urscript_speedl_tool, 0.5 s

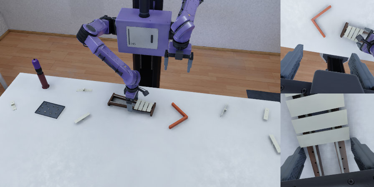R -54 1016 903, 0 100 0, -31 0 -95, 90. L 165 680 826, 0 100 0, -99 0 17, 94. Base. Camera 1040, -1 72 70, 100 1 0

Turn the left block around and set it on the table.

speedl(in_tool([0.000, 0.000, 0.001, 0.00, 0.00, 0.00]), a=5) # right
rq_move(98) # right
speedl(in_tool([0.000, 0.000, 0.000, 0.00, 0.00, 0.00]), a=5) # left
rq_move(0) # left
set_base([0.000, 0.000, 0.000])
